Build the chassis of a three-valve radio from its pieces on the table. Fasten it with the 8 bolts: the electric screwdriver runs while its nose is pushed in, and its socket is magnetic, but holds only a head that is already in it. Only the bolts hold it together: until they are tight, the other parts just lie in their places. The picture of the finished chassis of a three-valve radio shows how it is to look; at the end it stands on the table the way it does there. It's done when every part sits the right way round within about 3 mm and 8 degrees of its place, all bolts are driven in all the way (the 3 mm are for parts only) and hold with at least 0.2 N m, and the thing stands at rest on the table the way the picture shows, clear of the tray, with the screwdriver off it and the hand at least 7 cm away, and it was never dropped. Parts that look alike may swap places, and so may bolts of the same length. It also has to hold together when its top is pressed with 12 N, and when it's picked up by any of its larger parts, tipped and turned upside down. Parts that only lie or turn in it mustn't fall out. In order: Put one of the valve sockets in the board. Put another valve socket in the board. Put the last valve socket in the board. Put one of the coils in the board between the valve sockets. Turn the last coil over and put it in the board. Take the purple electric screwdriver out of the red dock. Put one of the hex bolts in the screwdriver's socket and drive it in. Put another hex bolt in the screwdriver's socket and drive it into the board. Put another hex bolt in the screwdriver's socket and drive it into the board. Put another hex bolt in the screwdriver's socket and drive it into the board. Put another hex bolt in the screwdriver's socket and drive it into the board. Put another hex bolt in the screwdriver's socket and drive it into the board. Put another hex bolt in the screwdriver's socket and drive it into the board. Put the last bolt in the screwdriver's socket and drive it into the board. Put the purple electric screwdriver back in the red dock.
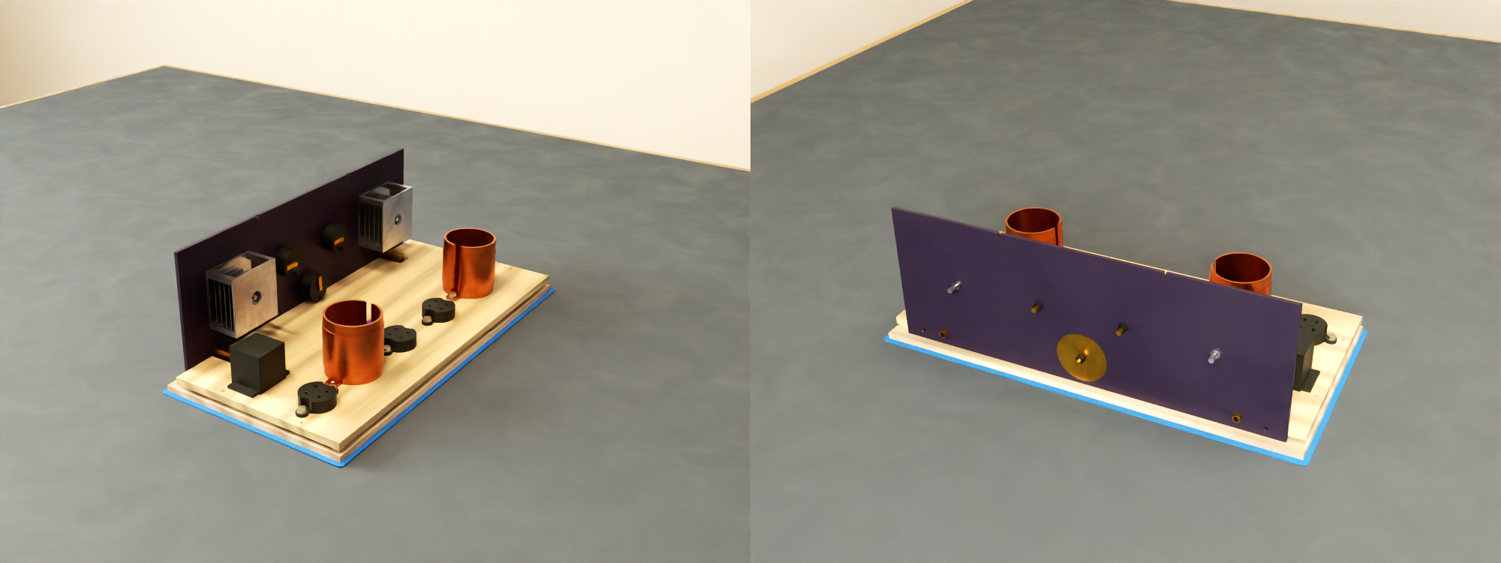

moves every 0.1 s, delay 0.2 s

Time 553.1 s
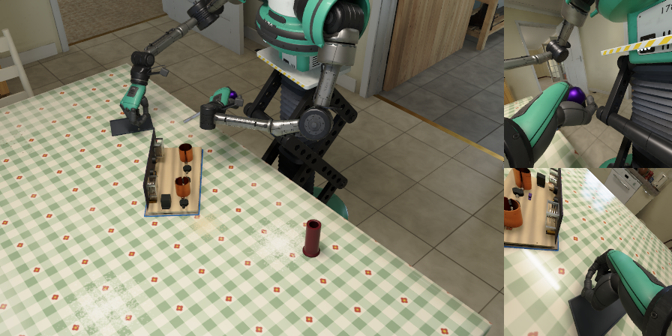C539 R403749623507600498447503415000t518539606i519551607m506543568r490541561l479540555e456689716 L489732626547571553519551416000t535436602i520462569m506464568r491468564l478470562e548707561

R496498502501504504500
R499500501
hold
R500500500
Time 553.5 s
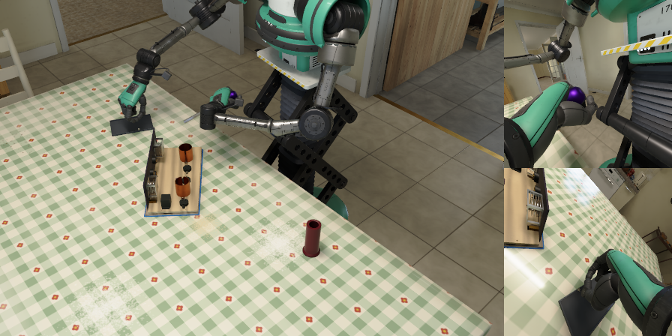C539 R401748624500600499441499419000t518539606i519551607m506543568r490541561l479540555e457689717 L489732625547571553519551416000t535436602i520463569m506464568r491468564l478470562e548707561

Ri500498500
Rt500503497i500496505
Rt501505489i499495512m500500502r500500501 Lm499493489
Rt501506482i498497515r500500502l500500502
Rt502504480m500500502r500501503l499500503 Li501492486
Rt502500485m500500502r500501503
